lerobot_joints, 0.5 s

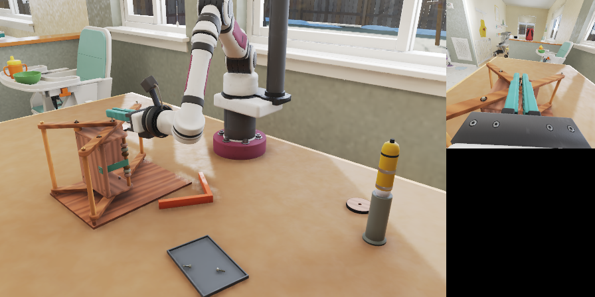R joints -28 53 91 -111 123 -76, 416 -30 977, 9 -99 -9, -100 -9 0, 6. Camera 865 758 1261, -66 -64 -40, -69 72 0
{"j1.pos": -28.1, "j2.pos": 53.1, "j3.pos": 90.5, "j4.pos": -110.8, "j5.pos": 123.3, "j6.pos": -76.4, "grip.pos": 8}

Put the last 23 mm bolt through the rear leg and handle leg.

{"j1.pos": -28.1, "j2.pos": 53.7, "j3.pos": 90.2, "j4.pos": -110.7, "j5.pos": 123.1, "j6.pos": -76.0, "grip.pos": 0}
